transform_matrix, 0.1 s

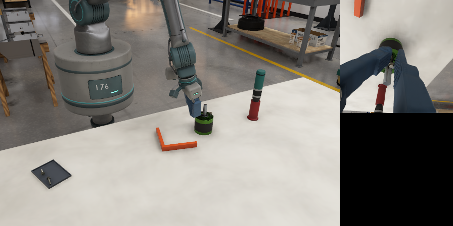R 476 254 88, -3 25 -97, -99 12 6, 10. Base. Camera 1274 -270 635, -77 40 -50, 46 89 1
matrix: -0.131 -0.991 -0.027 0.476 -0.960 0.120 0.252 0.254 -0.247 0.059 -0.967 0.088; gripper: 0.010
base: 0.000 0.000 0.000

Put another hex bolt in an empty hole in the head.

matrix: -0.132 -0.991 -0.030 0.476 -0.961 0.120 0.248 0.255 -0.242 0.061 -0.968 0.087; gripper: 0.007
